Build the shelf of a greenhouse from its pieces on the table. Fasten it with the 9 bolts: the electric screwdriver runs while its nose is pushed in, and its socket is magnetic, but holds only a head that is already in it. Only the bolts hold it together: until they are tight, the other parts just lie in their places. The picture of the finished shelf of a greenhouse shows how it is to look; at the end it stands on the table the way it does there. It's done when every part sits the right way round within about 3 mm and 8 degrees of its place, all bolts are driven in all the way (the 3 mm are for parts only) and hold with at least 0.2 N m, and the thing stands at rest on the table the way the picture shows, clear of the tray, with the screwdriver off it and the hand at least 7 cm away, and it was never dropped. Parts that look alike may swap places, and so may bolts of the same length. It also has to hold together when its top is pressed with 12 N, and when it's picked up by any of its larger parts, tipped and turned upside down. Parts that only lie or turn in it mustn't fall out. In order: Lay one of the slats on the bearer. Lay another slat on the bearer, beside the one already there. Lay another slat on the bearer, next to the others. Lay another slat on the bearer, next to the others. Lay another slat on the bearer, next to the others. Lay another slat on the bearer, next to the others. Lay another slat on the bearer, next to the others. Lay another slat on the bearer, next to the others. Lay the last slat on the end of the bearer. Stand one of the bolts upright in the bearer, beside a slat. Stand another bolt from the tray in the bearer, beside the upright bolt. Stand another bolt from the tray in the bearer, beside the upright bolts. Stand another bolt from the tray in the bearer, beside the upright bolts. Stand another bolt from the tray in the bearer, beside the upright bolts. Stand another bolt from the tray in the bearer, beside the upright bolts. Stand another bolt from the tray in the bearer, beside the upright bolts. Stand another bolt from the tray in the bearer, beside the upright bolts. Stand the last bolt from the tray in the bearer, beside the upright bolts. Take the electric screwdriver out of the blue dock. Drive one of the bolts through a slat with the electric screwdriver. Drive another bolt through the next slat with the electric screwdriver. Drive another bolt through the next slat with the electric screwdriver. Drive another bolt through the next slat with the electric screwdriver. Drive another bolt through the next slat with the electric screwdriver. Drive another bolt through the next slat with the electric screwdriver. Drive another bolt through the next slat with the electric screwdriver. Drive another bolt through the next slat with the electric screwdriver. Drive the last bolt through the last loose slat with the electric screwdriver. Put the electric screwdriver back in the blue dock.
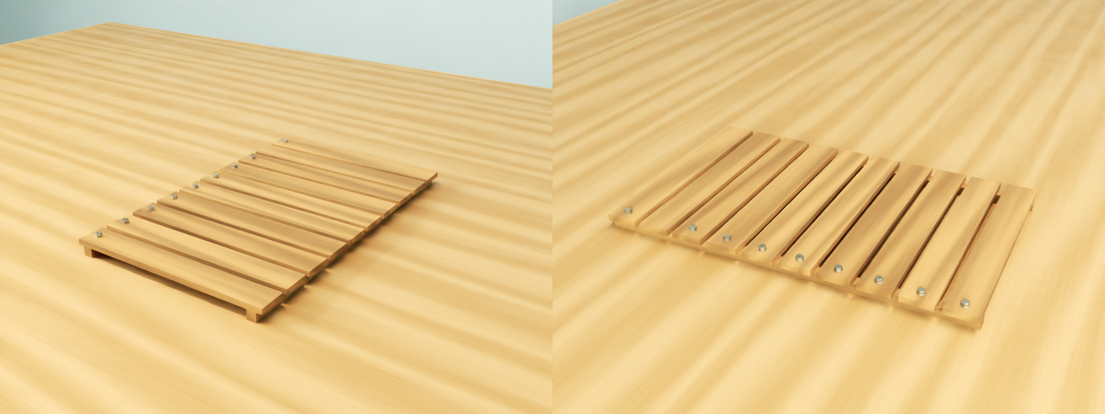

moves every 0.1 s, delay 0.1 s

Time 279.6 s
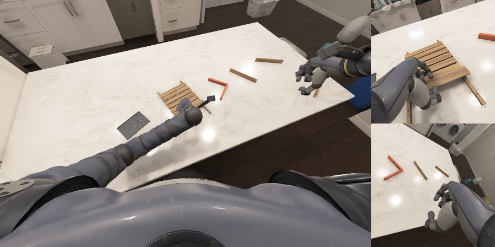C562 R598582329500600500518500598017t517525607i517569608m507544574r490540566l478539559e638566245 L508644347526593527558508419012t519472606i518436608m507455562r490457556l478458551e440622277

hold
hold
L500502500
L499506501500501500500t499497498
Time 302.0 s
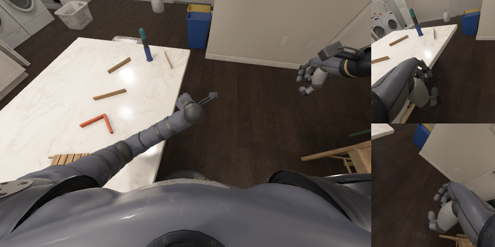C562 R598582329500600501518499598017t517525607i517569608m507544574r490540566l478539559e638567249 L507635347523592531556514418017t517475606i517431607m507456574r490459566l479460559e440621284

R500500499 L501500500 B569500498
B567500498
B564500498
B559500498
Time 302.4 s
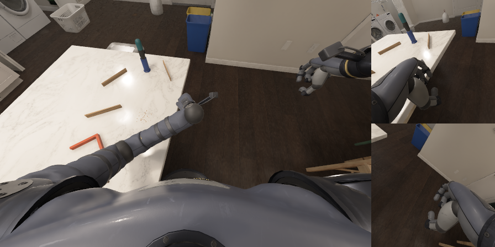C562 R598582329500600500518500598017t517525607i517569608m507544574r490540566l478539559e638567245 L507635347523592531556514418017t517475606i517431607m507456574r490459566l479460559e440620280

R501499499 B552500498
B544500498
R500499498 B535500499
R499499498 L499499498 B526500499
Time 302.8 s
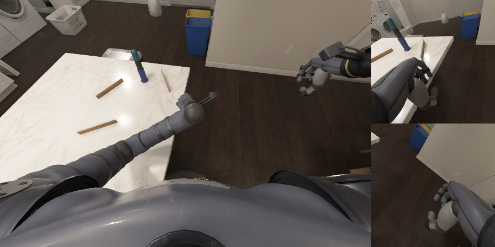C562 R599583329500600500518500598017t517525607i517569608m507544574r490540566l478539559e638567244 L507636347523592531556513418017t517475606i517431607m507456574r490459566l479460559e440620279

R499499499 B515500500
hold
R499499498 L499498498
hold
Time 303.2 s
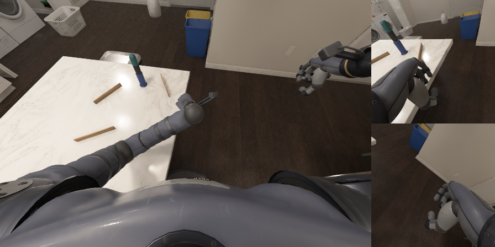C563 R599583329500600500518500598017t517525607i517569608m507544574r490540566l478539559e638566244 L507636347523592531556513418017t517475606i517431607m507456574r490459566l479460559e440620279

hold
hold
hold
hold
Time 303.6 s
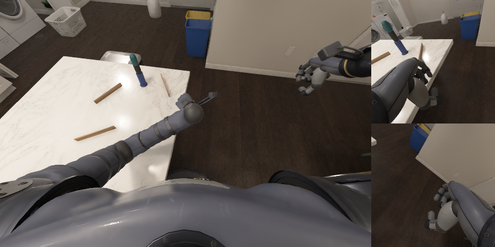C562 R598583329500600500518500598017t517525607i517569608m507544574r490540566l478539559e638566245 L507635347523592531556514418017t517475606i517431607m507456574r490459566l479460559e440620279

hold
hold
hold
hold
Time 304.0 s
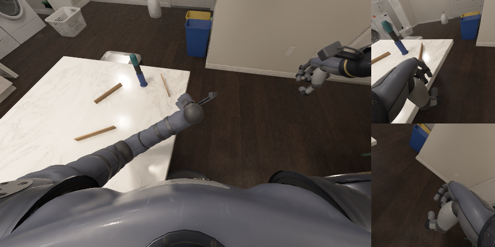C562 R598582329500600500518500598017t517525607i517569608m507544574r490540566l478539559e638566245 L507635347523592531556514418017t517475606i517431607m507456574r490459566l479460559e440620280

hold
hold
hold
L496500501
L490500502499499500500t500499500i500501500
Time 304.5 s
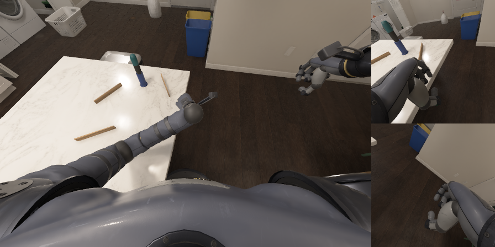C562 R598582329500600500518500598017t517525607i517569608m507544574r490540566l478539559e638566245 L507635347523592531556514418017t517475606i517431607m507456574r490459566l479460559e440620280

L480500504
L470500507498498501500t501497500i501503499m500500499r500500499l500500499
L461500510498497501500t501495499i501505498m500500497r500500497l500500497
L454500512497496501500t501495499e469495499
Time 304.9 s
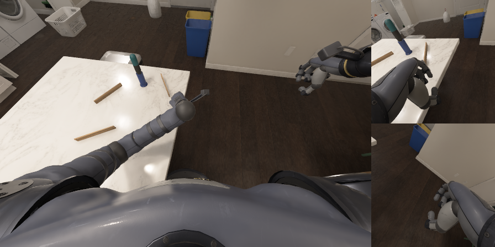C562 R598582329500600500518500598017t517525607i517569608m507544574r490540566l478539559e638566245 L495635350522593530558512419013t517472606i518434606m507456572r490459564l479460558e432620278

L448499514497496502500t500496499i500504499m500500497r500500497l500500497
L444498516497496502500t500497499m500500497r500500497l500500498
L445499516497496501500i500502500m500500497l500499498e466490496
L447498515497496501500t500498500i500502500m500500497r500500497l500499498
